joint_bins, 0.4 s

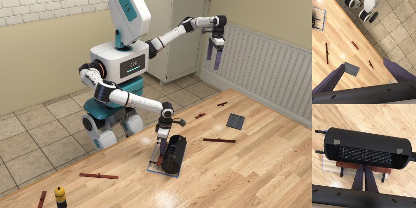R joints 104 26 -119 81 -73 70 23, 530 -158 56, 0 0 -100, 45 -89 0, 7. L joints 144 57 -120 83 -65 110 -106, 430 400 348, 1 0 -100, -78 63 0, 128. Torso joints 287. Base. Camera 1204 -1067 1094, -53 65 -55, 75 66 6

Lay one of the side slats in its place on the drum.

128 129 128 129 128 128 128 41 128 128 128 128 128 128 128 255 128 128 128 128
